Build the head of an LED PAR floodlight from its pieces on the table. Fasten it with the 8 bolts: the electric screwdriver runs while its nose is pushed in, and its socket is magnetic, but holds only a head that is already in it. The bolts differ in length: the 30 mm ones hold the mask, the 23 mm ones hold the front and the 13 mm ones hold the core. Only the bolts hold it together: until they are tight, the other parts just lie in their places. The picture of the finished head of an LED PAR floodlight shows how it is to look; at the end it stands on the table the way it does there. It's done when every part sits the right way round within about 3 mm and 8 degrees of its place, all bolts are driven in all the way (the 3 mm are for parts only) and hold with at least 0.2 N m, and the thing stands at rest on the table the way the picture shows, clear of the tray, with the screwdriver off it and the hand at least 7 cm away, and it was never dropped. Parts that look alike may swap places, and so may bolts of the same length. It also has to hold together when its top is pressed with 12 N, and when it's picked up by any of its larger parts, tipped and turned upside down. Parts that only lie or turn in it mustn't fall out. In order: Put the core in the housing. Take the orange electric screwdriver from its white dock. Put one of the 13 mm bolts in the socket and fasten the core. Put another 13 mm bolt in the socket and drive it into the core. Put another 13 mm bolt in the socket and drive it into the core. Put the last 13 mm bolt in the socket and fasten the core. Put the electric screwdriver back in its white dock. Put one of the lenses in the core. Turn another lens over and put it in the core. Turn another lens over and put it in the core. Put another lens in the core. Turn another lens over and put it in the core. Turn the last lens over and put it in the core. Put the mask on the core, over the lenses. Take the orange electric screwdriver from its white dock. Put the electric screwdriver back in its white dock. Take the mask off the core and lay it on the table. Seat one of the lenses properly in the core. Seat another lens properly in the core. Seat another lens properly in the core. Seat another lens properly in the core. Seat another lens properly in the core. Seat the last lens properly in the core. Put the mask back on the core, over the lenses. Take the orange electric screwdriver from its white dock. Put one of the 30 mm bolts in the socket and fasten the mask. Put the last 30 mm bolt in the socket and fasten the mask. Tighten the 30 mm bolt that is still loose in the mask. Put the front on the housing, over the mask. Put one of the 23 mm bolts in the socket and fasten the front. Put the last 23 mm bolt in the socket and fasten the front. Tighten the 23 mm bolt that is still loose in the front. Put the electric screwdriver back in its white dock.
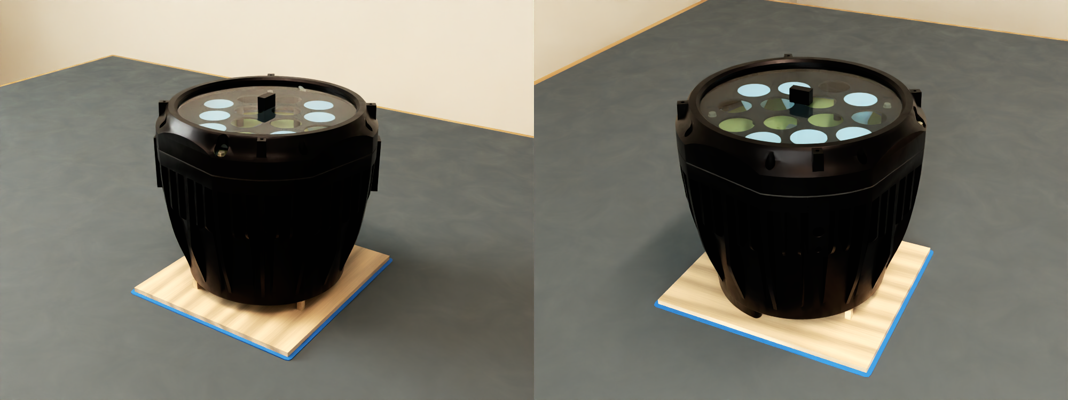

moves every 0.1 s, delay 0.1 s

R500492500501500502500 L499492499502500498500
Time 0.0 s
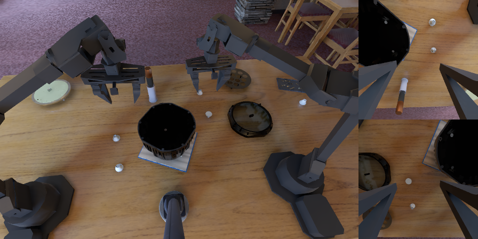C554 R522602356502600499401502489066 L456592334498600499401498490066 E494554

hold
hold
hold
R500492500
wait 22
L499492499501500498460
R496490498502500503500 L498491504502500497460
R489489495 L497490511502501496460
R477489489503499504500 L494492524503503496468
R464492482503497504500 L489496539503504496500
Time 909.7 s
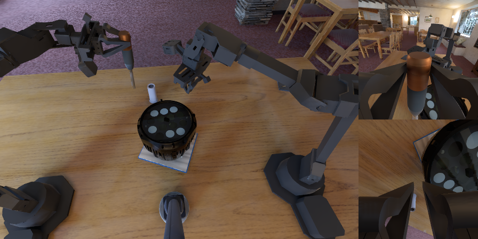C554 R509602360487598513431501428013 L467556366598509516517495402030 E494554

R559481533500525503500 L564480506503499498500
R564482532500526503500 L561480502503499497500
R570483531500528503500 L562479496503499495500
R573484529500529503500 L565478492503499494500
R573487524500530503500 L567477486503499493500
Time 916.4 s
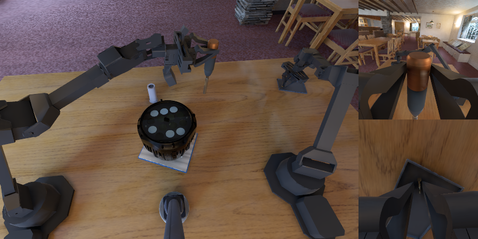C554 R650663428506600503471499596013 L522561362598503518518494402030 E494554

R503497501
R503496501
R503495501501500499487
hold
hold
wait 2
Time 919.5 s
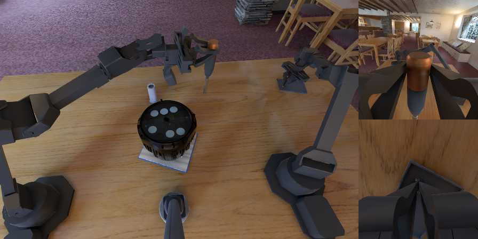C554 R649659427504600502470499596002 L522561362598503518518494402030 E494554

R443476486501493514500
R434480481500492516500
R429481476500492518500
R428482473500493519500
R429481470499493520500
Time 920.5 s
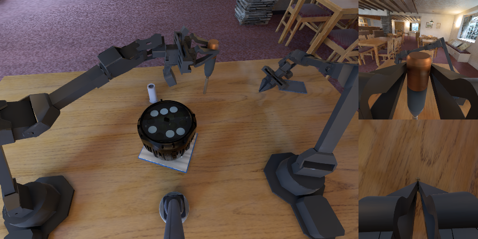C554 R600655405458590489458492591002 L522561362598503518518494402030 E494554

R433477451497498521500
R432476447497499522500
R434474448496500523500
R437472452496501522500
R438471459495502522500
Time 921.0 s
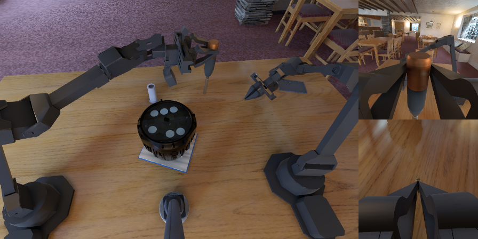C554 R575650385435573481460487591002 L522561362598503518518494402030 E494554

R437468464495502522500
R434465467494503523500
R433461468493504524500
R433459468491505524500
R434457467489506525500
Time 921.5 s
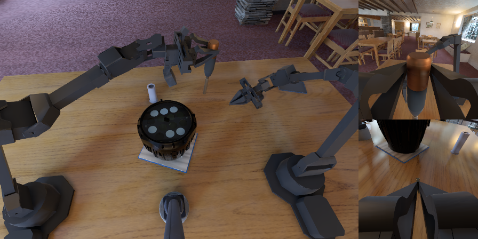C554 R550641371416549478468487594002 L522561362598503518518494402030 E494554

R436456466488507525500
R440456467487507524500
R446460470487508521500
R454464476489507517500
R464468483491506513500
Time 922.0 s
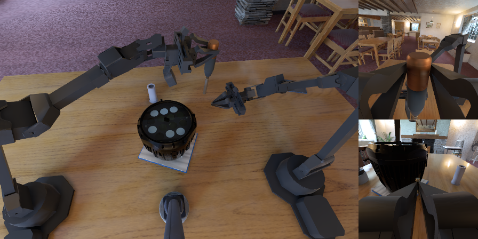C554 R527628358404518480479497598002 L522561362598503518518494402030 E494554

R474470490495505509500
R483470498 L496480495
R490471502501503505500
R495476502503501503500
R497479501
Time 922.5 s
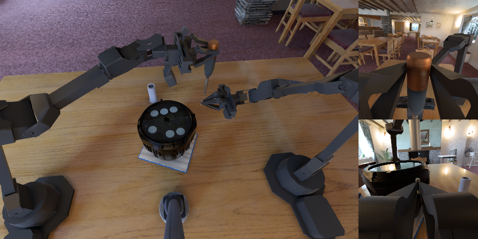C554 R519622355402510483484504599002 L522561362598503518518494402030 E494554

R497483500
R497485500503499502500
hold
hold
hold
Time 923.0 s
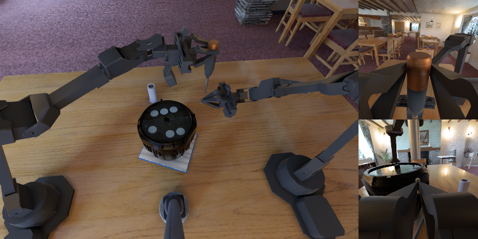C554 R518620355402510484484504599002 L522561362598503518518494402030 E494554

R498487500
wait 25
R499484501
R501479502
R503474503
R504470504
R504471505
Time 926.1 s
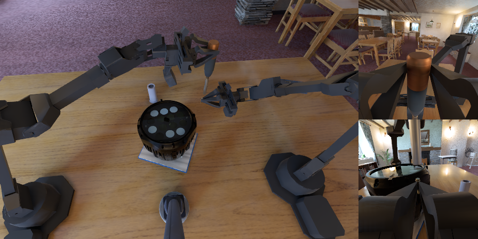C554 R519617355402510483483504598002 L522561362598503518518494402030 E494554

R503474505
R502478503
R502480503
R501481503
hold
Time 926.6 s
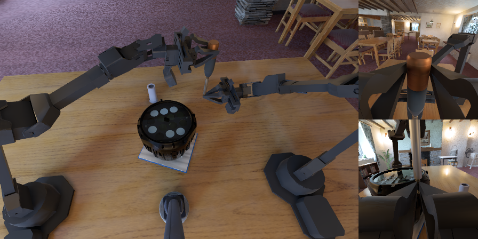C554 R520613355402510483483504598002 L522561362598503518518494402030 E494554

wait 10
R501484503
R503485502
R504485501 L496480495
R506485502 L497483495501500497500
R507484502 L498486496501500498500
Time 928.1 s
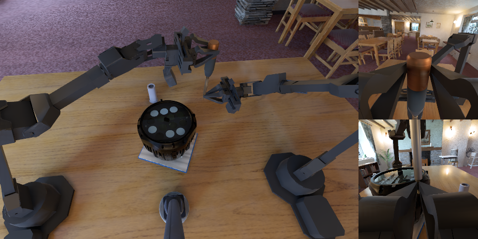C554 R520613355402510483483504598002 L522561362598503518518494402030 E494554

L499488496
R503484501 L500490496
R499481501
R496481500 L500490496
R493484501 L500490496501501499500
R492486500
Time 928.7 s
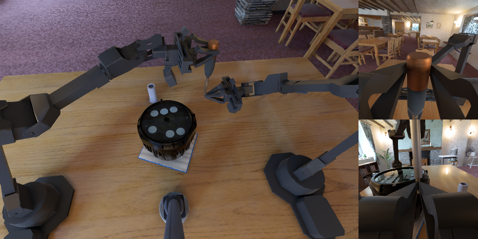C554 R521613355402511483483504599002 L522561362598503519519494402030 E494554

R491486500 L500490496
R491486501
R491486501
R491485500
hold
